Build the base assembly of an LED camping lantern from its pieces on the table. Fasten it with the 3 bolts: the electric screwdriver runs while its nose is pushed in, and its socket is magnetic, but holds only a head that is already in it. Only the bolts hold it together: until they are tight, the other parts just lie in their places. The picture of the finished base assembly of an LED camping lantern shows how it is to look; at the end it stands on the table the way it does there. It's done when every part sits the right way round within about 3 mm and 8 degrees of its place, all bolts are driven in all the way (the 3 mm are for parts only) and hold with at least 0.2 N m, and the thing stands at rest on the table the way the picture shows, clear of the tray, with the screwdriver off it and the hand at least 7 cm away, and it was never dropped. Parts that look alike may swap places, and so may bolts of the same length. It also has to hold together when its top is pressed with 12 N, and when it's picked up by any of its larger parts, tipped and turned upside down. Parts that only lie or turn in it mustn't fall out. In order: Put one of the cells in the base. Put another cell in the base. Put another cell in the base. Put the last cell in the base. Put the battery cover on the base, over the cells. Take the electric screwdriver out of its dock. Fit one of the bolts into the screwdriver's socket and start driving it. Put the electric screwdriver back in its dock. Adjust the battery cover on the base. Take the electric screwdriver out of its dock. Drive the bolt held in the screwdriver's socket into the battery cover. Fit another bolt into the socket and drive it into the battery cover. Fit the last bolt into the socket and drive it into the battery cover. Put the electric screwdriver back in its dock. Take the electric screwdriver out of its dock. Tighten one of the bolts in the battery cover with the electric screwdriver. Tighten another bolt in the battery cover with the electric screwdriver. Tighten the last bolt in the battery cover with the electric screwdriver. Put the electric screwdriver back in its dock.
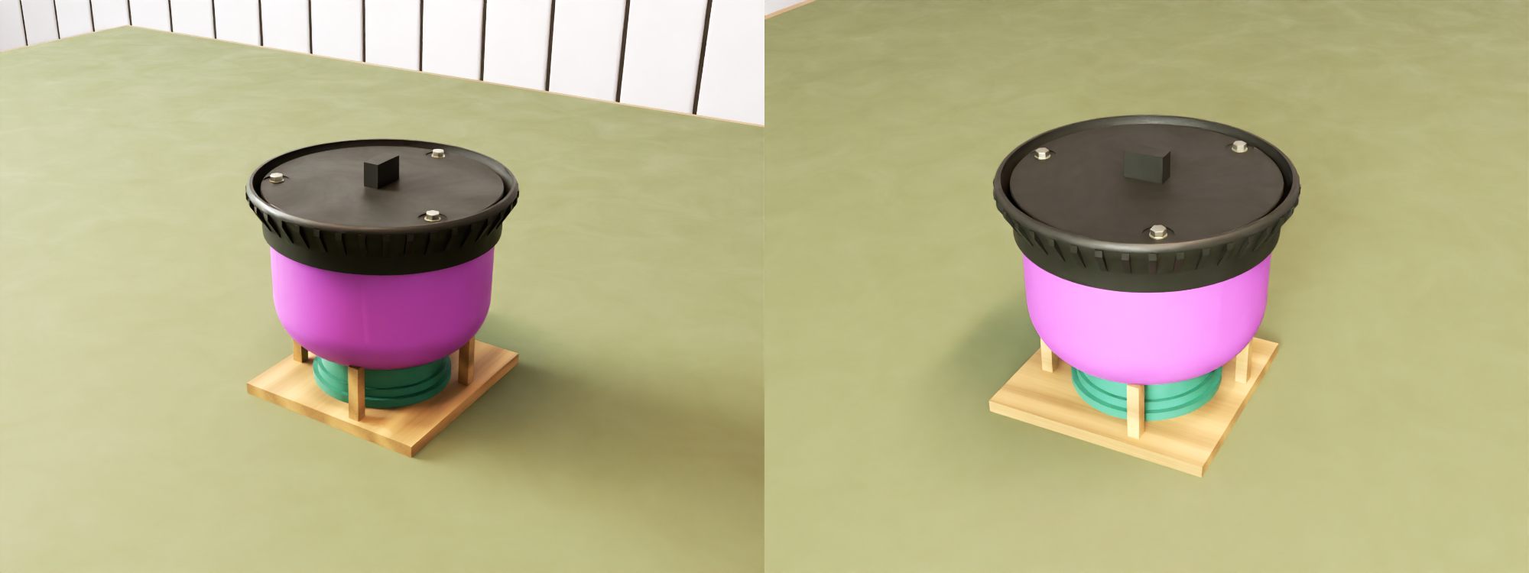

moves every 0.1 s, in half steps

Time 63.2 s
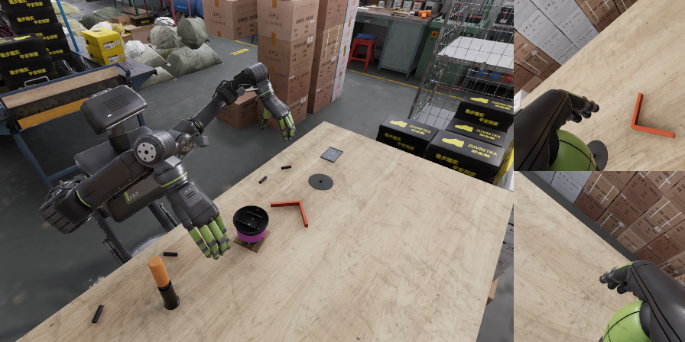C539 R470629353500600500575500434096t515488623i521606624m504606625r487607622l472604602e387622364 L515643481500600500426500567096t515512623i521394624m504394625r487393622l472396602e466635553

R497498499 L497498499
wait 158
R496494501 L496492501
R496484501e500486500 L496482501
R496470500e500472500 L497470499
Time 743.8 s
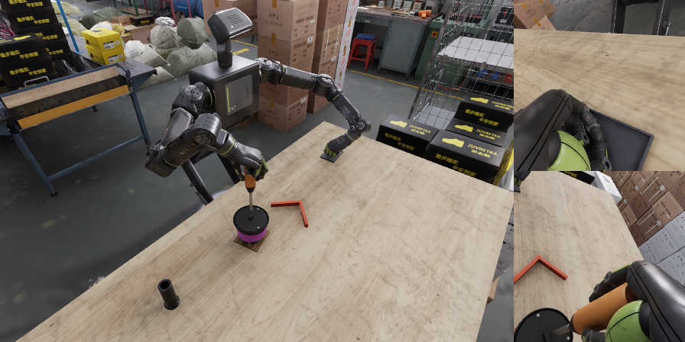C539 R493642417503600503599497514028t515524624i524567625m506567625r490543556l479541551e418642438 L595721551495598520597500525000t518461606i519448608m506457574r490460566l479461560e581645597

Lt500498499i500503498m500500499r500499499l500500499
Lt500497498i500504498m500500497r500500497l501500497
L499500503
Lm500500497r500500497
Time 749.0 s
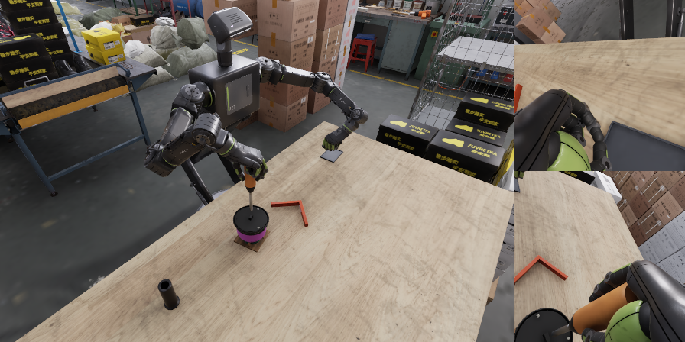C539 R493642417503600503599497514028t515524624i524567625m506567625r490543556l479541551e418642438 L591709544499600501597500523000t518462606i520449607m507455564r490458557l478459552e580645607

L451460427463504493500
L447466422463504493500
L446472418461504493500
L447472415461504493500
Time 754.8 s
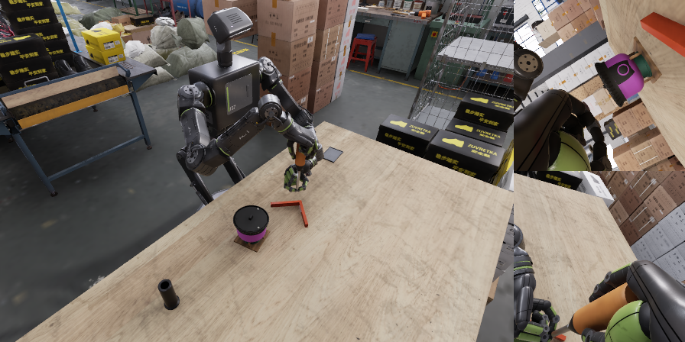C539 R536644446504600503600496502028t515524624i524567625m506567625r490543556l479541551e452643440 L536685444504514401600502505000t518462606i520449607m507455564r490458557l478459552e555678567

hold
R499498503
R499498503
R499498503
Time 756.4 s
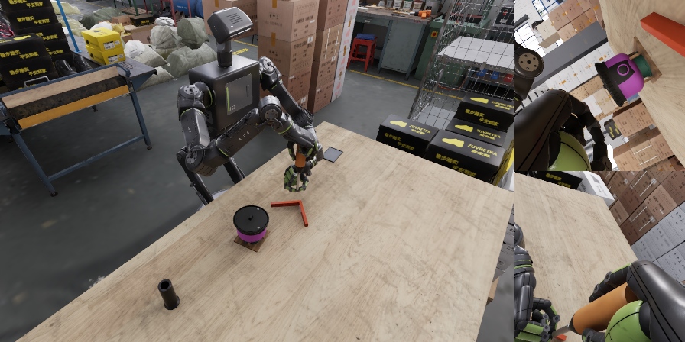C539 R536645445504600503600496502028t515524624i524567625m506567625r490543556l479541551e452644440 L536685444504514401600502505000t518462606i520449608m507455564r490458557l478459552e555678567

Rt502521494
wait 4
R499496503
R499496503498496501500
R501496504498490501500
R502496506500484500500
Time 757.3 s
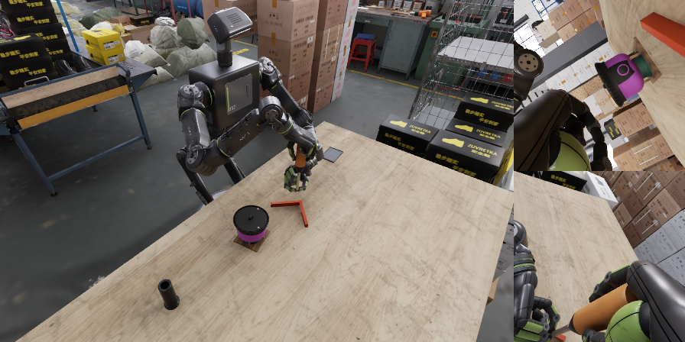C539 R536645445503600502600497505028t515524624i524567625m506567625r490543556l479541551e452644440 L536685444504514401600502505000t518462606i520449608m507455564r490458557l478459552e555678567

R500496504500484500500
R498496505500484500500
R498496505500482500500
R497496503500482500500
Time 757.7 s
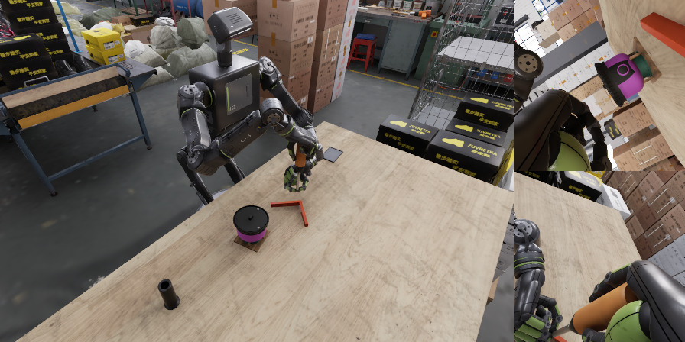C539 R536645446503600503598496520028t515524624i524567625m506567625r490543556l479541551e453644441 L536685444504514401600502505000t518462606i520449608m507455564r490458557l478459552e555678567

R498496501500484500500t503521494
R500496500498484501500
R500496500498484501500
R503496501500484500500t502521494
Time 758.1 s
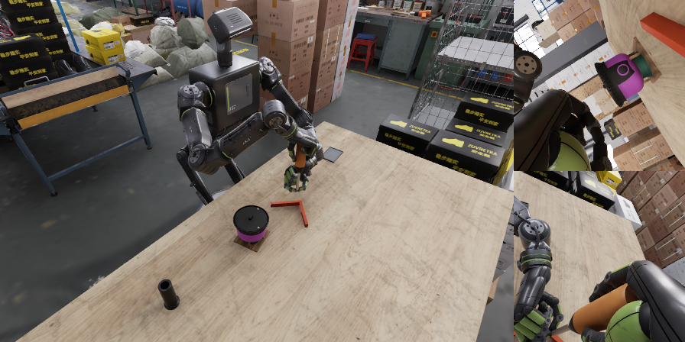C539 R536645445502600503595497531028t515524624i524567625m506567625r490543556l479541551e454643441 L536685444504514401600502505000t518462606i520449608m507455564r490458557l478459552e555678567

R503496503500484500500
R504496505499484498500
R503496507499484498500
R499496509498482501500
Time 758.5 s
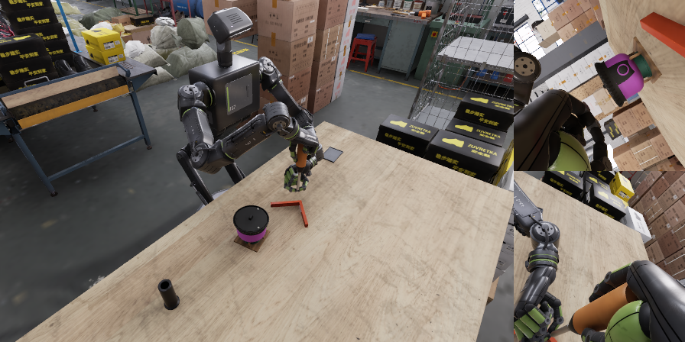C539 R537645445503600503590496543028t515524624i524567625m506567625r490543556l479541551e456643441 L536685444504514401600502505000t519462606i520449608m507455564r490458557l478459552e555678567

R497496510498482501500
R496496508500484500500
R493496505500484500500
R494496500500484500500
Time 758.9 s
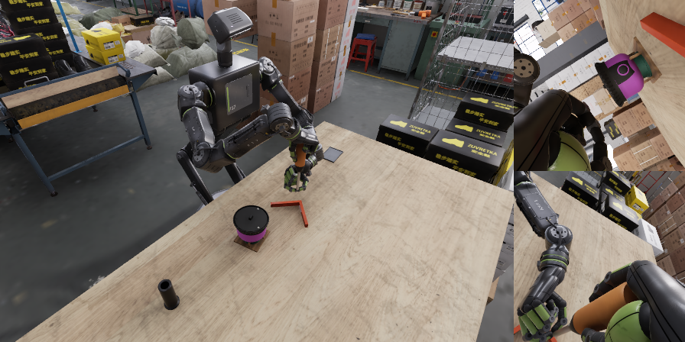C539 R536645446502600503584497554028t515524624i524567625m506567625r490543556l479541551e458642442 L536685444504514401600502505000t518462606i520449608m507455564r490458557l478459552e555678567

R495496498500484500500
R499494498500494500500
R503494503500512500500t501521494
R504494505500524500500
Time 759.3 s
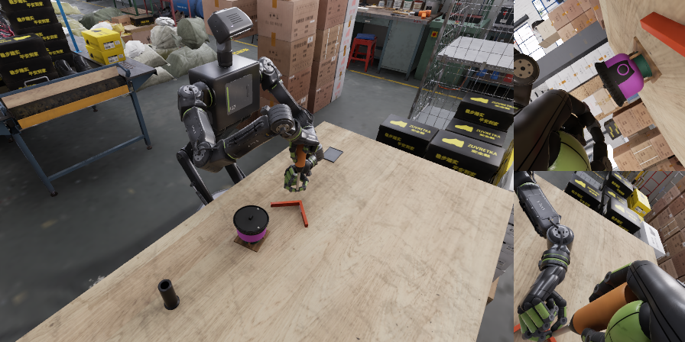C539 R536645445502600503583496555028t515524624i524567625m506567625r490543556l479541551e458641442 L536685444504514401600502505000t518462606i520449608m507455564r490458557l478459552e555678567

R501498504500528500500
R499498503500528500500
R499496503500528500500
R499496503500528500500
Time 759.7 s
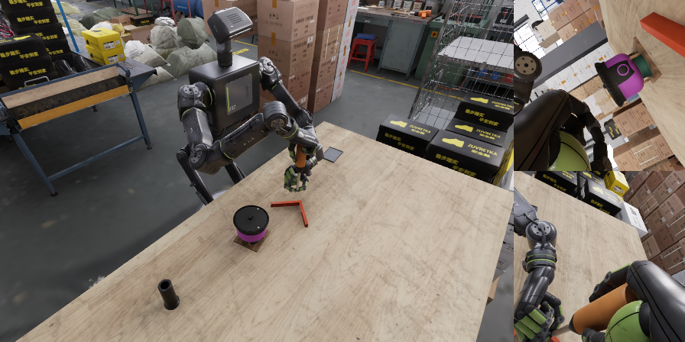C539 R536645445503600503594496534028t515524624i524567625m506567625r490543556l479541551e455643441 L536685444504514401600502505000t519462606i520449608m507455564r490458557l478459552e555678567

R499498503500526500500
R499498503500526500500
R499496503500528500500
R499496503500528500500
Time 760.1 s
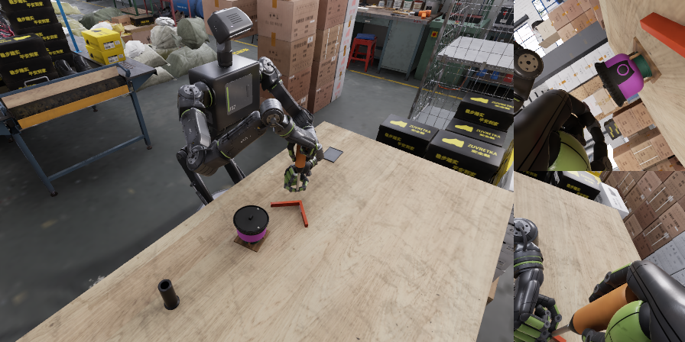C539 R536645445503600503599496514028t515524624i524567625m506567625r490543556l479541551e453644441 L536685444504514401600502505000t519462606i520449608m507455564r490458557l478459552e555678567

R500498504500528500500
R500498504500528500500
R499494503500528500500
R499494503501526502500 Lt499497499
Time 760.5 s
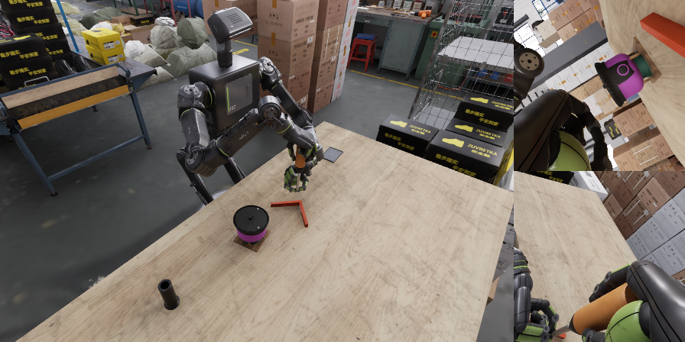C539 R536645445504600503600497493028t515524624i524567625m506567625r490543556l479541551e451645441 L536685444504514401600502505000t519462606i520449608m507455564r490458557l478459552e555678567

R499498503500526500500
R500498504500528500500
R499494503500528500500
R500494504500526500500
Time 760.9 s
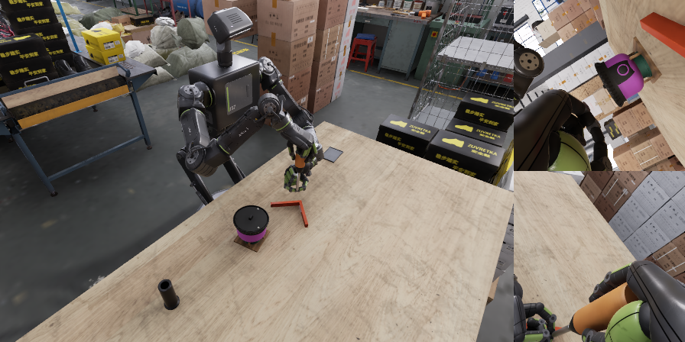C539 R536645445504600502596497473028t515524624i524567625m506567625r490543556l479541551e452644441 L536685444504514401600502505000t518462606i520449608m507455564r490458557l478459552e555678567

R499498503500528500500
R499498503500528500500
R499494503501528502500
R500494504501528502500
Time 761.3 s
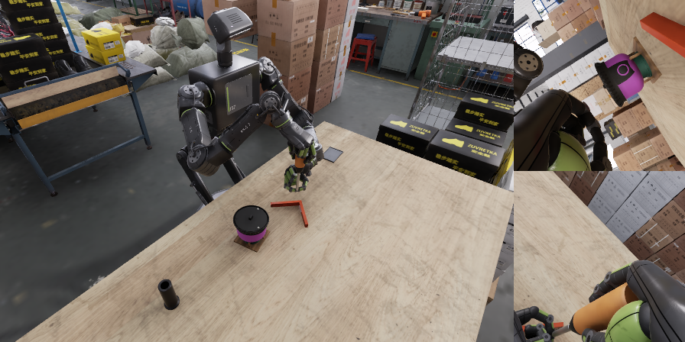C539 R536645445504600502588498453028t515524624i524567625m506567625r490543556l479541551e453644441 L536685444504514401600502505000t518462606i520449608m507455564r490458557l478459552e555678567

R500496504500526500500t503521495
R500498504500520500500
R499498503498510501500
Rt502521494
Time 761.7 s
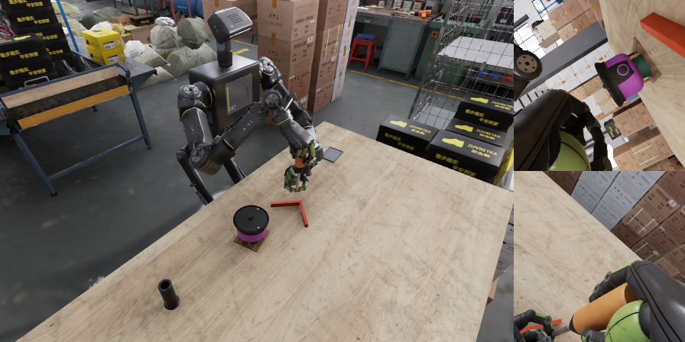C539 R536645445504600501582498443028t515524624i524567625m506567625r490543556l479541551e455643441 L536685444504514401600502505000t518462606i520449608m507455564r490458557l478459552e555678567

R499496503500500500500
hold
Re524534519
hold
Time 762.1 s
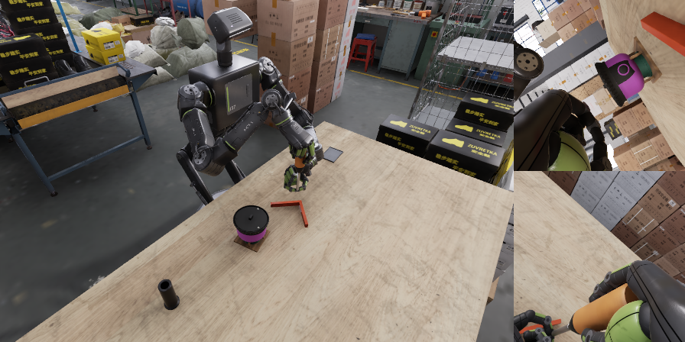C539 R536645445504600502582498443028t515524624i524567625m506567625r490543556l479541551e457646443 L536685444504514401600502505000t518462606i520449608m507455564r490458557l478459552e555678567

R501496504e503502501
R499492503
R499490503e493484492
hold
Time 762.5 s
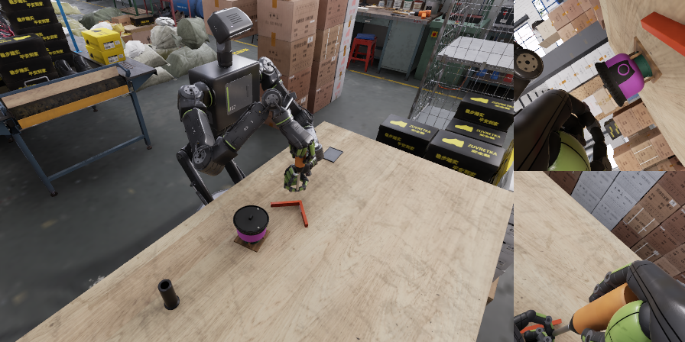C539 R536645445504600501582498443028t515524624i524567625m506567625r490543556l479541551e457645442 L536685444504514401600502505000t518462606i520449608m507455564r490458557l478459552e555678567

R499490503
R500492504
R500492504
R500490504
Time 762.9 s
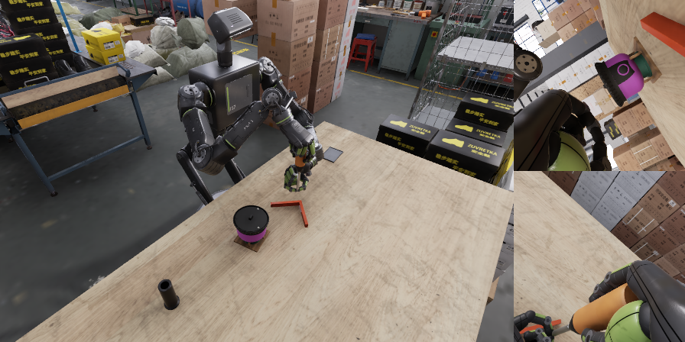C539 R536644445504600502582498443028t515524624i524567625m506567625r490543556l479541551e457644442 L536685444504514401600502505000t518462606i520449608m507455564r490458557l478459552e555678567

R500488504e496486495
R500486504
R499486503e493480492
R499490503
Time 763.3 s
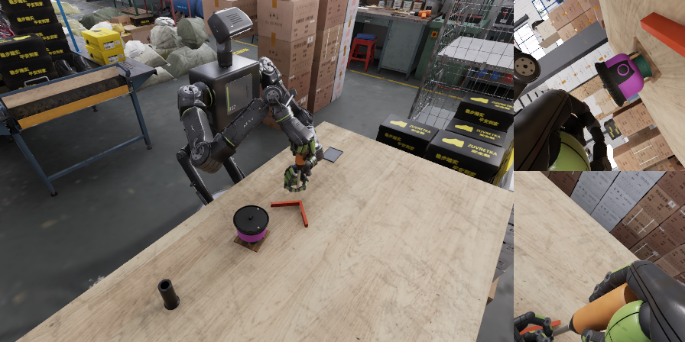C539 R536642445504600501582498443028t515524624i524567625m506567625r490543556l479541551e456641441 L536685444504514401600502505000t518462606i520449608m507455564r490458557l478459552e555678567

hold
R499494503
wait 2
Rt501521494
R499492503500488500500
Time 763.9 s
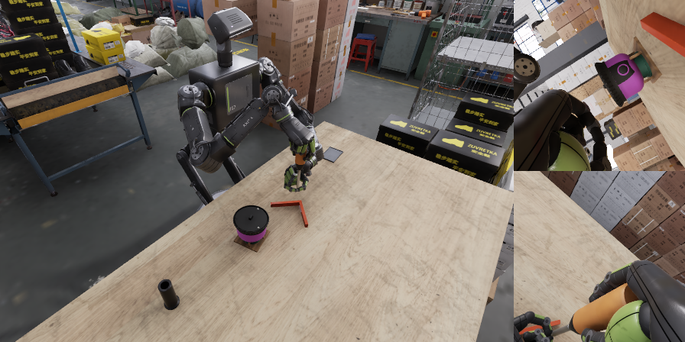C539 R536642445504600502582498443028t515524624i524567625m506567625r490543556l479541551e456641441 L536685444504514401600502505000t518462606i520449608m507455564r490458557l478459552e555678567

R499490503500476500500
R501488502499468498500 L499498503
R501488504499466498500t502521494
R501488504498464501500
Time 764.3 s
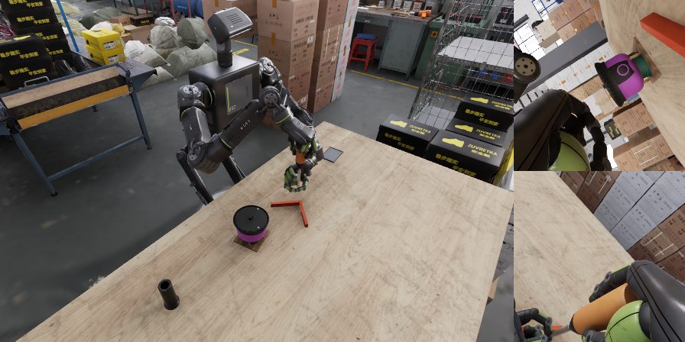C539 R536641445504600502592497461028t515524624i524567625m506567625r490543556l479541551e454641440 L536685444504514401600502505000t518462606i520449608m507455564r490458557l478459552e555679567

R503488503498464501500
R505488502499464498500
R506488504499464498500
R503490503500468500500 Lt501497498
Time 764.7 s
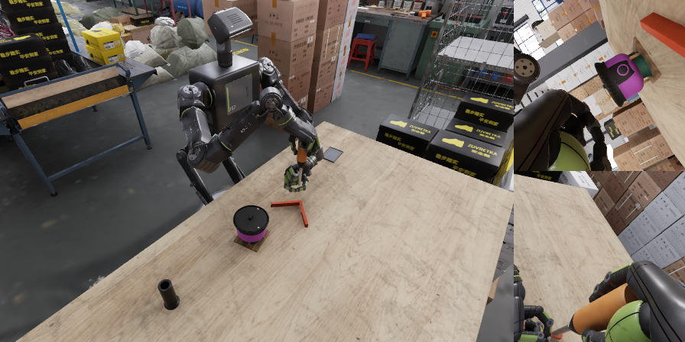C539 R537639445503600503600497491028t515524624i524567625m506567625r490543556l479541551e454640440 L536685444504514401600502505000t518462606i520449608m507455564r490458557l478459552e555679567

R503492503500472500500
R501494504500482500500
hold
hold
hold
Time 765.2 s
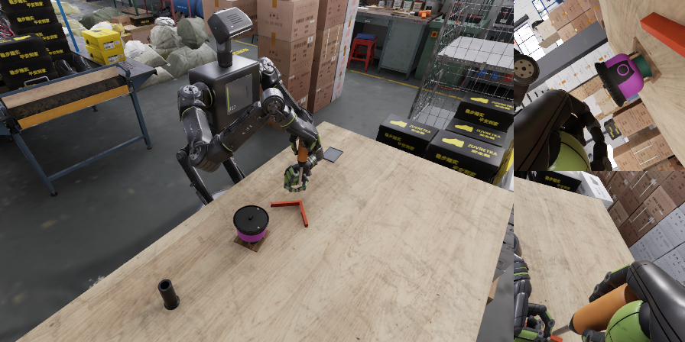C539 R537639445503600503600497502028t515524624i524567625m506567625r490543556l479541551e455640440 L536685444504514401600502505000t518462606i520449608m507455564r490458557l478459552e555679567

hold
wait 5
Rm500491497
hold
hold
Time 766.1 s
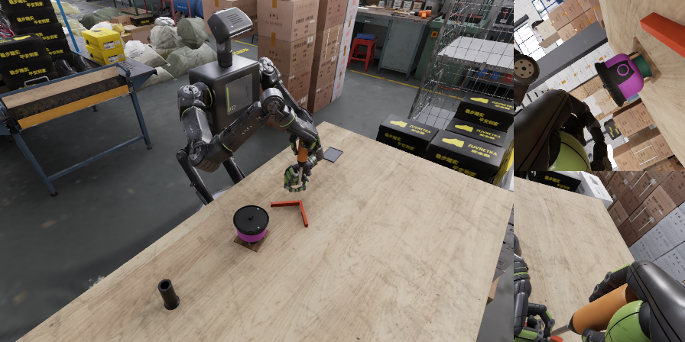C539 R537639445503600503600497502028t515524624i524567625m507567625r490543556l479541551e455640440 L536685444504514401600502505000t518462606i520449608m507455564r490458557l478459552e555679567

R497498503
R494502502
R493504503
R493504505t503521494
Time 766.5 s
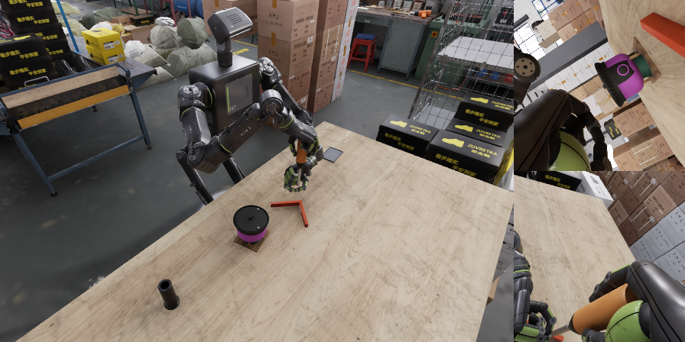C539 R536640445503600503600497502028t515524624i524567625m507567625r490543556l479541551e454641440 L536685444504514401600502505000t518462606i520449608m507455564r490458557l478459552e555679567

R496504506
R496506506
R494506507t502521494
R495504504
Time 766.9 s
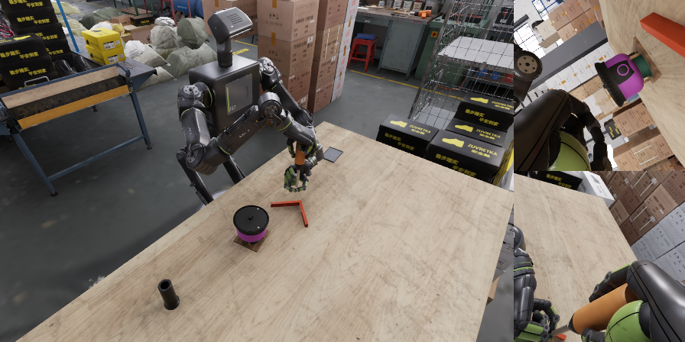C539 R535643446503600503600497502028t515524624i524567625m507567625r490543556l479541551e452642440 L536685444504514401600502505000t518462606i520449608m507455564r490458557l478459552e555679567

R498504501
R501502502
hold
hold
hold
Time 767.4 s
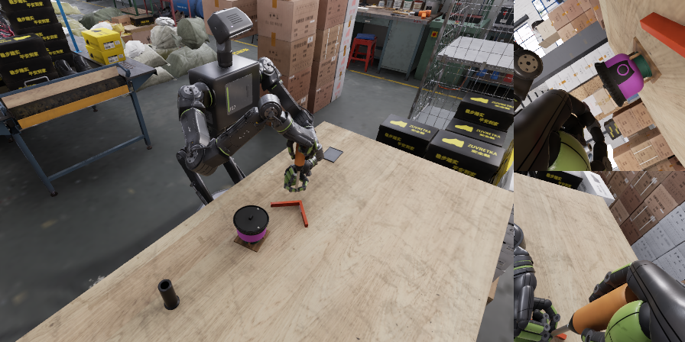C539 R535644446503600503600497502028t515524624i524567625m507567625r490543556l479541551e452643440 L536685444504514401600502505000t518462606i520449608m507455564r490458557l478459552e555679567

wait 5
Lt500496498
hold
R499496503
R500498500
R502498499
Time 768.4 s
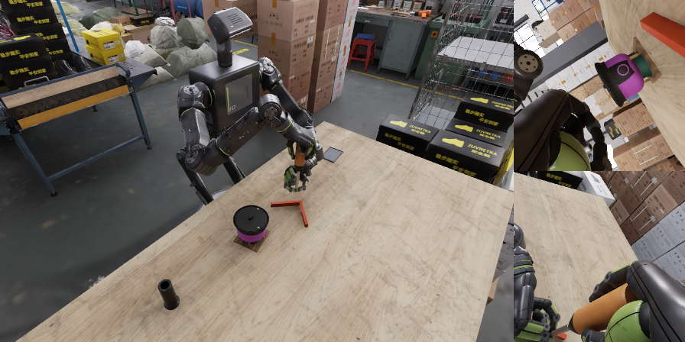C539 R536644445503600503600497502028t515524624i524567625m507567625r490543556l479541551e452643440 L536685444504514401600502505000t518462606i520449608m507455564r490458557l478459552e555679567

R502500499
R501500502
R501500502
hold
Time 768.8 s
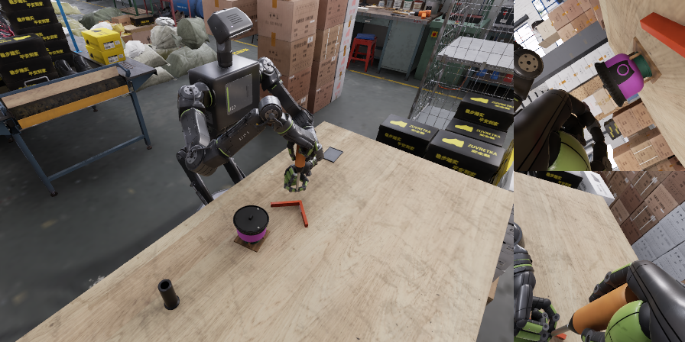C539 R536645445503600503600497502028t515524624i524567625m507567625r490543556l479541551e452644440 L536685444504514401600502505000t518462606i520449608m507455564r490458557l478459552e555679567

R501498502
R501498502
R501500502
hold
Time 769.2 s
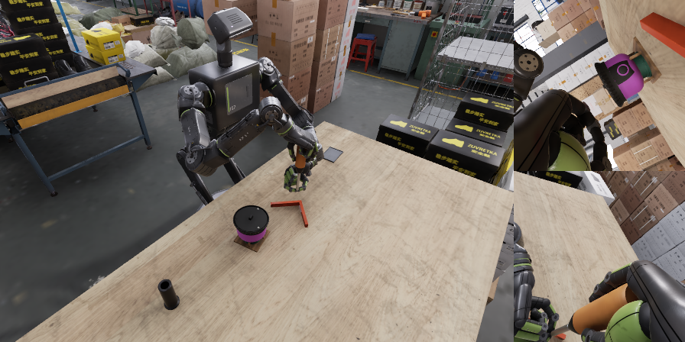C539 R536645444503600503600497502028t515524624i524567625m507567625r490543556l479541551e452644440 L536685444504514401600502505000t518462606i520449608m507455564r490458557l478459552e555679567

R499494503
R500494504
hold
hold
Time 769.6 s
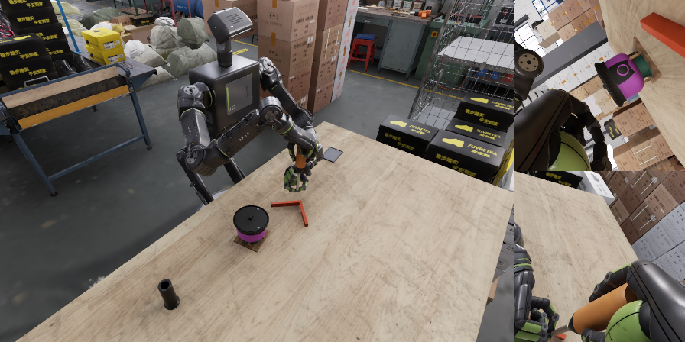C539 R536645445503600503600497502028t515524624i524567625m507567625r490543556l479541551e452644440 L536685444504514401600502505000t518462606i520449608m507455564r490458557l478459552e555679567

hold
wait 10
R500496504500498500500
R501496504500490500500
R501496504500486500500
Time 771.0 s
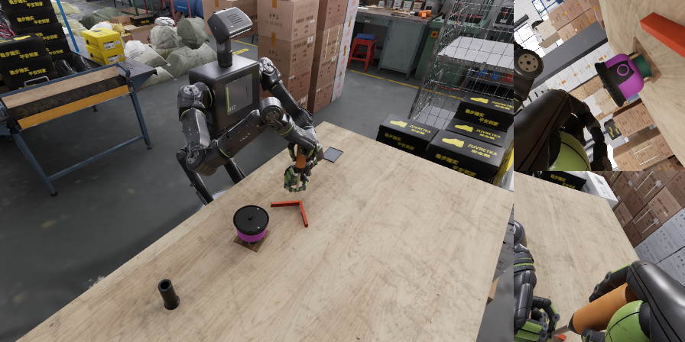C539 R536645445503600503600497506028t515524624i524567625m507567625r490543556l479541551e452644440 L536685444504514401600502505000t518462606i520449608m507455564r490458557l478459552e555679567

R500496504499484498500
R498496505499482498500
R498496505500482500500
R497496503498484501500
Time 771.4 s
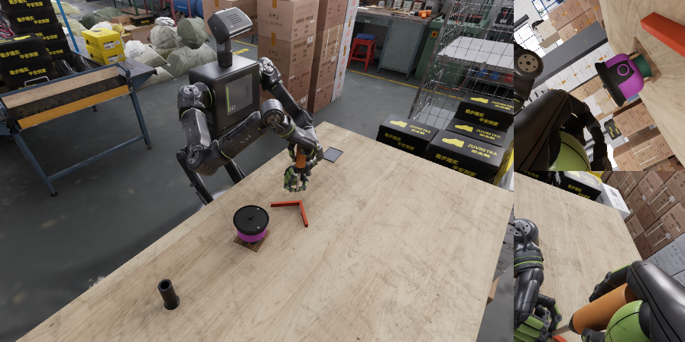C539 R536645445503600504598497519028t515524624i524567625m507567625r490543556l479541551e453644441 L536685444504514401600502505000t518462606i520449608m507455564r490458557l478459552e555679567

R498496501498484501500
R498496501500484500500
R501496502500484500500
R503496501499484498500
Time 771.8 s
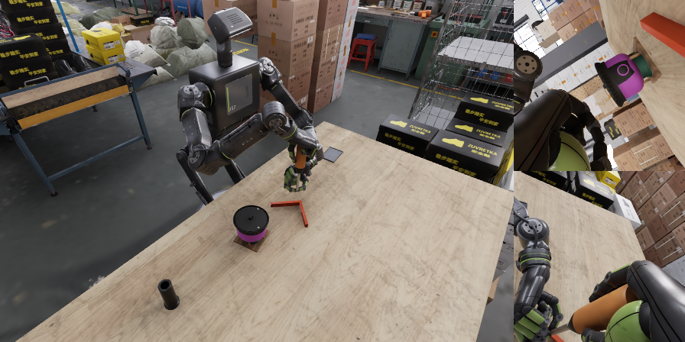C539 R536646444503600503595497531028t515524624i524567625m507567625r490543556l479541551e454643441 L536685444504514401600502505000t518462606i520449608m507455564r490458557l478459552e555679567

R503496503499484498500
R504496505500484500500t501521494
R503496507500482500500
R501496508498482501500
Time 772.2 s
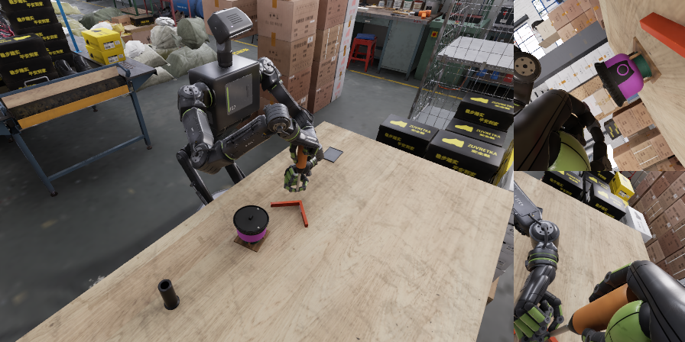C539 R537646445502600504590496543028t515524624i524567625m507567625r490543556l479541551e456643441 L536685444504514401600502505000t518462606i520449608m507455564r490458557l478459552e555679567

R499496509498484501500
R496496508499484498500t502521494
R493496505499484498500m499490496
R492498501500484500500
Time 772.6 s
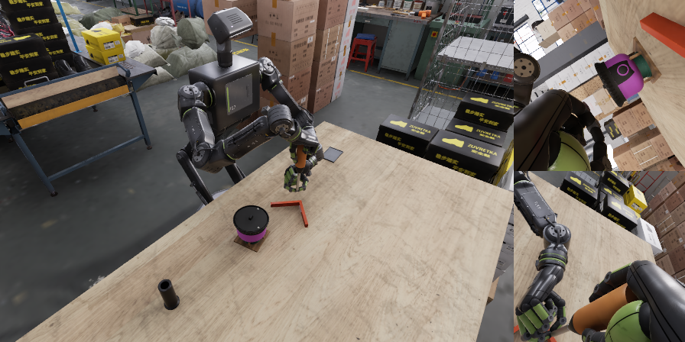C539 R536646445502600503584496553028t515524624i524567625m506567625r490543556l479541551e457642442 L536685444504514401600502505000t518462606i520449608m507455564r490458557l478459552e555679567

R495498498500484500500
R499496498
R503496501500508500500
R504496505500522500500
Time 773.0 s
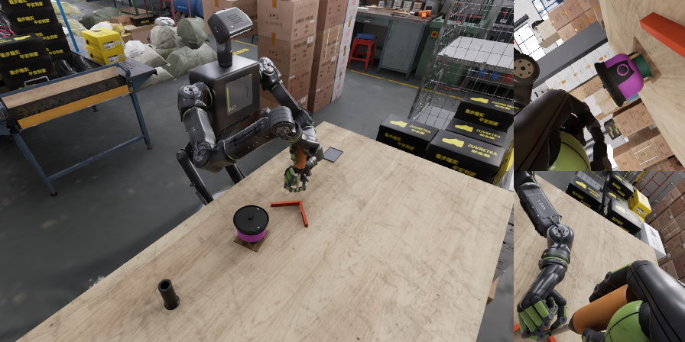C539 R536646445502600504584496554028t515524624i524567625m506567625r490543556l479541551e458642442 L536685444504514401600502505000t518462606i520449608m507455564r490458557l478459552e555679567

R501496504500528500500
R499496503500528500500
R499496503500528500500
R501496502500528500500
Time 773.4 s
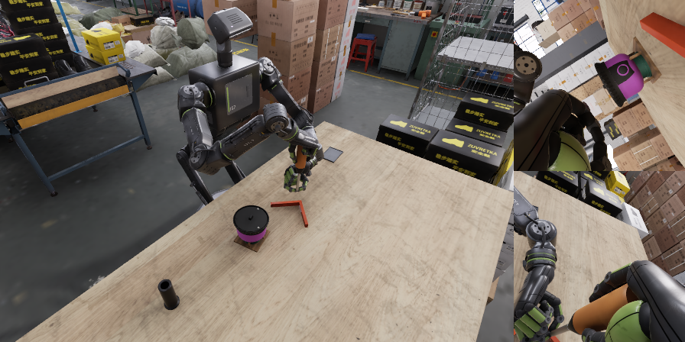C539 R536646445503600504593496537028t515524624i524567625m506567625r490543556l479541551e455643441 L536685444504514401600502505000t518462606i520449608m507455564r490458557l478459552e555679567

R499496503500528500500
R499496503500528500500
R500496504501526502500
R500496504499526503500
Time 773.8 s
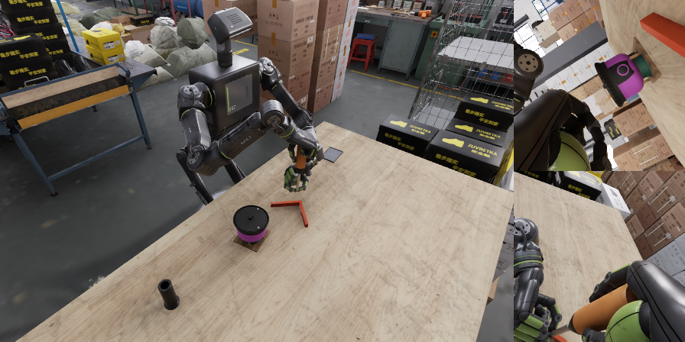C539 R536646445503600504598497517028t515524624i524567625m506567625r490543556l479541551e453644441 L536685444504514401600502505000t518462606i520449608m507455564r490458557l478459552e555679567

R499496503498528501500
R499496503500528500500
R499498503500528500500
R499496503500528500500
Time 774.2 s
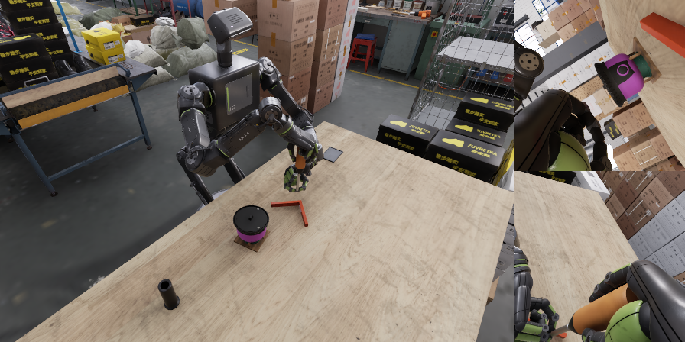C539 R536646444503600503600497494028t515524624i524567625m506567625r490543556l479541551e452645440 L536685444504514401600502505000t518462606i520449608m507455564r490458557l478459552e555679567

R499496503500528500500
R499496503500526500500
R500496504498526501500
R499496503498528501500
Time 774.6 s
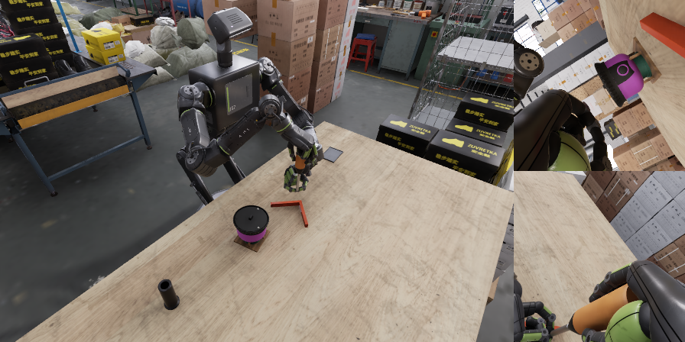C539 R536646444503600502596497474028t515524624i524567625m506567625r490543556l479541551e452645440 L536685444504514401600502505000t518462606i520449607m507455564r490458557l478459552e555679567

R500494504500528500500
R499496503501528502500
R500496504500528500500
R499496503500526500500
